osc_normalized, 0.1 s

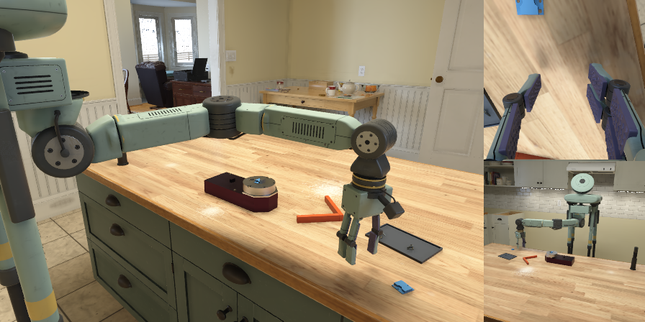R 621 -485 813, 0 0 -100, -91 42 0, 56. Base. Camera 1 -723 1222, 69 65 -32, 68 -73 -1

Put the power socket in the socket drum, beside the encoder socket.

[0.000, 0.000, 0.000, 0.000, 0.000, 0.000, 0.06, 0.000, -0.096, -0.001]
